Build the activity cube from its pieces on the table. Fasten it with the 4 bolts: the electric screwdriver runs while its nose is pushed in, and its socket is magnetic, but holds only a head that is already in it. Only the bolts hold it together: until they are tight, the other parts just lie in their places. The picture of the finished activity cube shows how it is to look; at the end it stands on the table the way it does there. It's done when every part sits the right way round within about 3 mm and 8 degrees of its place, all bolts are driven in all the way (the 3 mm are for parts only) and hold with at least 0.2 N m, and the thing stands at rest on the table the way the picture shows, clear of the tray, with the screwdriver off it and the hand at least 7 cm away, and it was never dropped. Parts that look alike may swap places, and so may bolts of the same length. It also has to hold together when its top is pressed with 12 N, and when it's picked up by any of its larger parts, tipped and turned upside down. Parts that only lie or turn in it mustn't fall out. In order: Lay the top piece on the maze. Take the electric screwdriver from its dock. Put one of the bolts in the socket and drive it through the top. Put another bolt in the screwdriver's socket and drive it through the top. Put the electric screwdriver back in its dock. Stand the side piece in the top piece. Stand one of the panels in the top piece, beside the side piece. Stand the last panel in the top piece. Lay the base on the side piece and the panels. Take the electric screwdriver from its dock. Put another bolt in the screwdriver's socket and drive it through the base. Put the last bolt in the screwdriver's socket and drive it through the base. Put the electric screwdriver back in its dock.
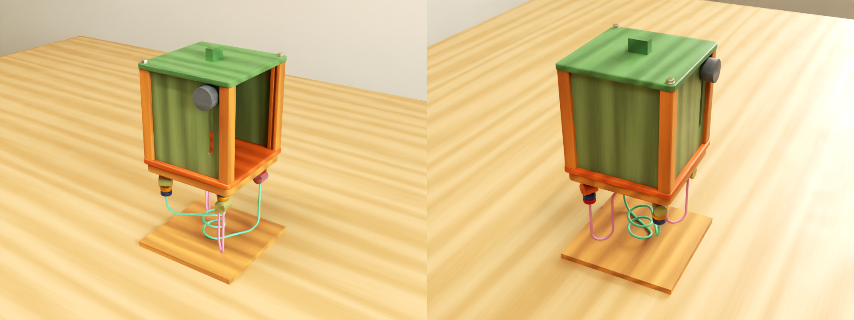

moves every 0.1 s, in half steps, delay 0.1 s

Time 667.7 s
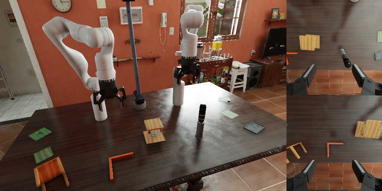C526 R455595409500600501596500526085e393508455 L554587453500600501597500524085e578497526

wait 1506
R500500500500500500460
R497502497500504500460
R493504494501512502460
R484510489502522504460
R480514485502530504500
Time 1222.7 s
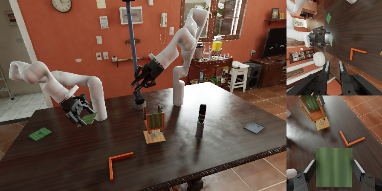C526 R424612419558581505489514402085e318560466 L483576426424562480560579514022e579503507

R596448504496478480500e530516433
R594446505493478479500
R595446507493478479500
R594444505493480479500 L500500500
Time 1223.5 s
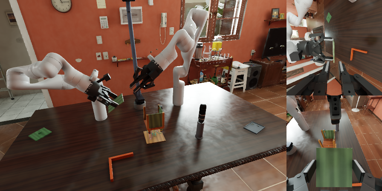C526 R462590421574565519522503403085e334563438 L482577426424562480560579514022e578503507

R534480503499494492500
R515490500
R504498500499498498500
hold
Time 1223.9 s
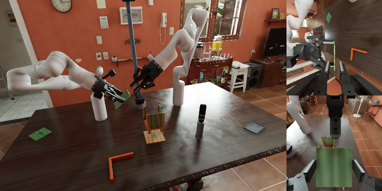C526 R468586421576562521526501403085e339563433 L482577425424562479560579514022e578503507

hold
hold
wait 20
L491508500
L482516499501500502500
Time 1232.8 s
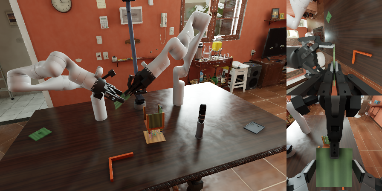C526 R468587421576562521527500404085e339564433 L473585424423561480559579514002e579508497

hold
hold
R490492498
R480482494
R464472487 L504502500
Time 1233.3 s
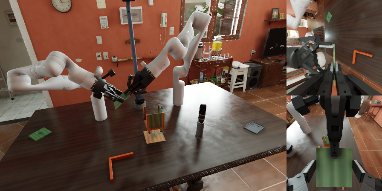C526 R467586421576562521527500404085e339563433 L472584424423560480559580514002e579508497

R450462485500502500490e478500520
R436466489503506503460
R431482497510510509460
R418506503517518514460 L507502506500500496500
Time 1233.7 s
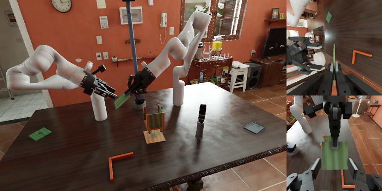C526 R456580419576562520524502403056e335563438 L473585424423561480559579514002e579508497

R413530510522526521500 L516506513502502490500
R408544514526530526500e458476573 L530508524505504482500
R406546515526532526500 L547514534510504472500
R403548512526532526500 L565516544511506460500
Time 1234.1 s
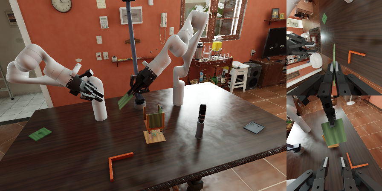C526 R438586421569570517504520402028e326558451 L478586427429568483566573515002e577506500

R400546511526534524500 L574516555514508452500
R403546512524532525500e478480569 L580516554515508450500
R402546510522532525500 L577516552514508452500
R402546506521534524500 L563524540512506462500
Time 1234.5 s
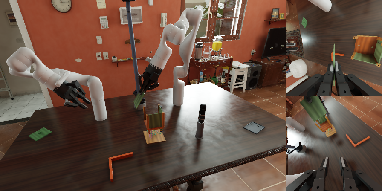C526 R418595423561578514476536410028e320554468 L494589438453588493587547516002e571502508

R399544505520534522500 L543530529510504472500
R400544506518534521500e490486557 L521538519506502484500
R402542510516534521500 L507538510
R404542516516534521500 L500526504501500497500
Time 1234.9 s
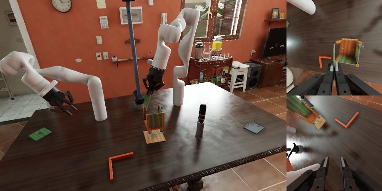C526 R397605424552585512449542425028e317550481 L502596444468595499593532516002e567502508

R406540519516536521500 L501510502
R407542527514536522500e501482563
R407542532513536520500 L500500500
R409544537511538519500
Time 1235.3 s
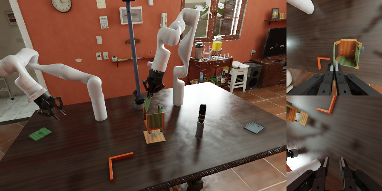C526 R377613429541590510426540446028e317546494 L501598444469595499594531516002e567502508

R414542542511538519500
R417542549511538519500
R416540552509540520500e514482572
R416542552507540521500
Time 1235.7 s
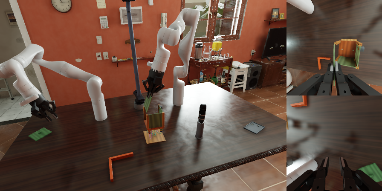C526 R359623438532595507409532473028e318542508 L501598444469595499594531516002e567502508

R415540550506540519500
R416540547506542519500
R415544546504544520500e516490552
R415546539502544519500
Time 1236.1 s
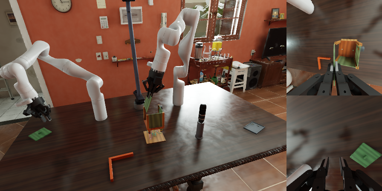C526 R341632448520598504402520504028e322539522 L501598444469595499594531516002e567502508

R413550540502544519500
R413550540502544519500
R411548541500544520500e510498533
R422546536499538518500
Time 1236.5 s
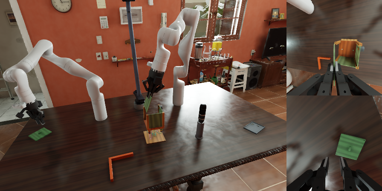C526 R323642457508600501407507536028e325539530 L501598444469595499594531516002e567502508

R440548528499530513500
R465546515500518509500
R486542504500508504500
R501528497e488516497
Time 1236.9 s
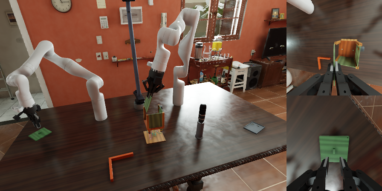C526 R312652462501600500415500553028e324541533 L501598444469595499594531516002e567502508

hold
hold
hold
R499500498
